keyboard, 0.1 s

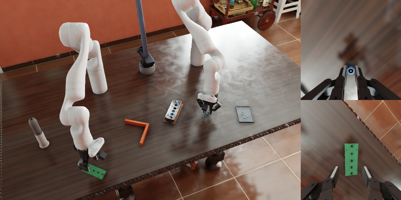R -311 1062 691, 0 100 0, -42 0 -91, 56. L 258 1098 1020, 0 100 0, -90 0 43, 18. Camera 1132, -3 70 71, 100 4 0

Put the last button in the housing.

L> a4 r9 x6
